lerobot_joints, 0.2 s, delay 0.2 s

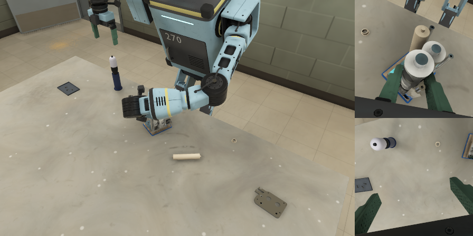R joints 1 138 34 127 -50 68 -128, 358 -243 360, 0 0 -100, 0 100 0, 110. L joints 90 16 -84 68 -67 101 -113, 420 56 115, -69 -18 -70, -25 97 0, 34. Torso joints 452. Base. Camera 1040 637 853, -60 -43 -67, -58 81 0
{"right_j1.pos": 1.2, "right_j2.pos": 138.4, "right_j3.pos": 34.2, "right_j4.pos": 127.1, "right_j5.pos": -49.7, "right_j6.pos": 68.3, "right_j7.pos": -127.6, "right_grip.pos": 100, "left_j1.pos": 89.8, "left_j2.pos": 15.9, "left_j3.pos": -84.0, "left_j4.pos": 67.7, "left_j5.pos": -67.1, "left_j6.pos": 101.4, "left_j7.pos": -112.6, "left_grip.pos": 31, "t1.pos": 451.5, "forward.pos": 0.0, "left.pos": 0.0, "turn_left.pos": 0.0}

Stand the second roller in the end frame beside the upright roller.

{"right_j1.pos": 1.2, "right_j2.pos": 138.4, "right_j3.pos": 34.3, "right_j4.pos": 127.2, "right_j5.pos": -49.7, "right_j6.pos": 68.3, "right_j7.pos": -127.6, "right_grip.pos": 100, "left_j1.pos": 89.7, "left_j2.pos": 16.6, "left_j3.pos": -84.0, "left_j4.pos": 68.7, "left_j5.pos": -67.2, "left_j6.pos": 101.1, "left_j7.pos": -112.4, "left_grip.pos": 22, "t1.pos": 451.6, "forward.pos": 0.0, "left.pos": -0.1, "turn_left.pos": 0.0}
